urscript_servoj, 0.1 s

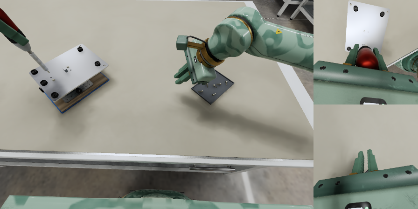R joints 91 40 -81 112 -122 76 -55, 514 -62 90, 16 45 -88, 94 19 27, 11. L joints 116 72 -83 103 137 -110 24, 523 363 230, 20 -20 -96, -70 -71 0, 36. Torso joints 203. Base. Camera 196 3 458, 51 1 -86, 3 -100 0
servoj([1.5804, 0.6979, -1.4201, 1.9604, -2.1244, 1.3343, -0.9615]) # right
rq_move(230) # right
servoj([2.0170, 1.2479, -1.4463, 1.7992, 2.3838, -1.9172, 0.4165]) # left
rq_move(172) # left
set_torso([0.203])
set_base([0.000, 0.000, 0.0000])

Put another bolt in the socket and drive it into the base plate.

servoj([1.6849, 0.7356, -1.5482, 1.9340, -2.1335, 1.4713, -1.1827]) # right
servoj([2.0031, 1.2641, -1.4442, 1.7931, 2.3730, -1.9103, 0.3905]) # left
rq_move(255) # left
